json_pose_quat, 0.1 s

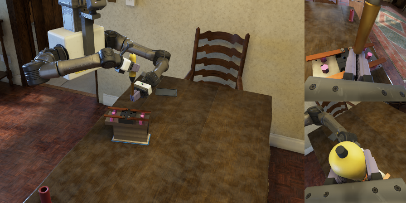R 559 -91 407, 15 87 -47, 98 -17 0, 35. L 556 -91 229, 9 -97 -23, -100 -9 0, 4. Base. Camera 1515 -1132 1046, -54 67 -51, 77 64 4
{"right": {"position": [0.559, -0.091, 0.407], "rotation": [0.332, -0.656, -0.550, -0.396], "gripper": 0.035}, "left": {"position": [0.556, -0.091, 0.229], "rotation": [0.418, 0.580, -0.529, 0.457], "gripper": 0.004}, "base": [0.000, 0.000, 0.000]}

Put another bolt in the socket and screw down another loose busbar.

{"right": {"position": [0.559, -0.091, 0.405], "rotation": [0.330, -0.656, -0.552, -0.395], "gripper": 0.020}, "left": {"position": [0.558, -0.090, 0.227], "rotation": [0.420, 0.578, -0.528, 0.459], "gripper": 0.000}}
